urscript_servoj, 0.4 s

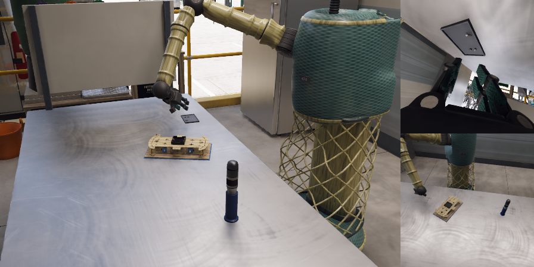R joints 123 41 15 101 -62 -93 -4, 539 -516 88, -73 -37 -58, 51 -86 -9, 36. Torso joints 615. Base. Camera 1558 1132 750, -52 -76 -39, -82 57 -1
servoj([2.1455, 0.7237, 0.2592, 1.7608, -1.0839, -1.6252, -0.0729])
rq_move(174)
set_torso([0.615])
set_base([0.000, 0.000, 0.0000])

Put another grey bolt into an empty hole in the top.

servoj([2.0649, 0.6714, 0.2051, 1.7523, -1.1023, -1.6421, 0.0139])
set_torso([0.614])
set_base([0.000, 0.000, 0.0002])
